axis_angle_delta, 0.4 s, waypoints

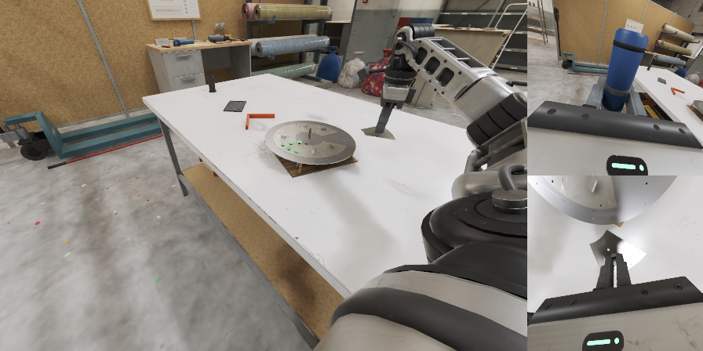R 316 -667 141, 0 0 -100, 44 -90 0, 7. L 506 216 266, 94 -34 -1, -34 -94 1, 34. Base. Head -40 38. Camera 107 -56 399, 60 -51 -62, -64 -77 0

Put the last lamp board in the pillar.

right position: -0.1 0.0 0.0; rotation: -0.11 -0.99 0.00 0.1; gripper: 0.0
left position: 0.0 -0.1 0.1; rotation: -0.13 -0.94 -0.31 0.1; gripper: 0.0
base: 9.0 0.0 0.4
